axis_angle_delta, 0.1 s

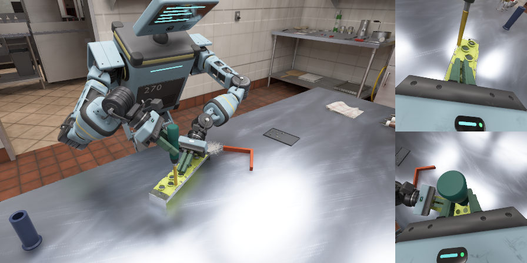R 621 -240 202, 46 55 -70, 77 -64 0, 29. L 572 -187 64, 44 -77 -45, -87 -50 0, 7. Base. Camera 1145 -542 601, -70 52 -49, 60 80 0

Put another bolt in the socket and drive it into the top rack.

right position: 0.0 0.0 0.0; gripper: 0.0
left position: 0.0 0.1 -0.4; rotation: 0.80 0.57 0.20 0.6; gripper: 0.9
